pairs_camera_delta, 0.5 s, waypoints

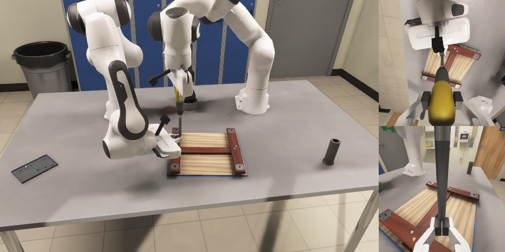R -46 48 1159, 87 -12 48, 47 49 -73, 1. L -37 -116 1054, 1 83 55, -33 -52 79, 34. Camera 1576, 2 -84 -55

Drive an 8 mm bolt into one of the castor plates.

R: rotation rx=+0.0 ry=+0.0 rz=-0.1 grip=+8 | L: position x=+0 y=-1 z=-1 rotation rx=-0.4 ry=+0.0 rz=+0.0 grip=-34
